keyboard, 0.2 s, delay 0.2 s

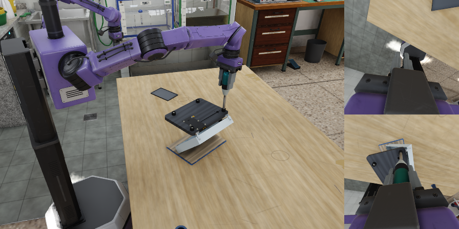R 219 522 1029, -7 100 -6, 65 0 -76, 35. L -332 564 1551, 0 100 0, 51 0 -86, 10. Base. Camera 827, -1 55 84, 100 1 0

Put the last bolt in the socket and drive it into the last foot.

R> a1 w1 x35
